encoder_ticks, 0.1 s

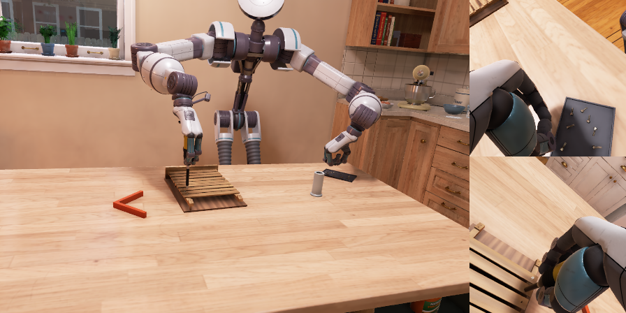R joints 96 57 -82 75 72 -54 16, 849 -479 160, -12 -6 -99, 99 9 -13, 20, tips 22 39 153, 33 78 155, 9 80 154. L joints 80 40 -67 81 90 -85 -59, 695 215 63, -15 29 -95, 14 95 27, 0, tips 24 -50 133, 28 -64 135, 9 -54 88. Torso joints 489. Base. Camera 2050 -702 539, -91 30 -29, 29 96 8
3137,2698,1115,2901,2869,1433,2227,20,22,39,153,33,78,155,9,80,154,2953,2502,1281,2964,3067,1083,1379,0,24,-50,133,28,-64,135,9,-54,88,489,0,0,2048

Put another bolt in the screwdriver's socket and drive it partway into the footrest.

3137,2699,1115,2902,2869,1432,2227,5,22,61,145,32,69,152,8,67,149,2914,2512,1327,2928,3153,1093,1279,0,24,-51,132,28,-64,134,9,-54,88,489,0,0,2048
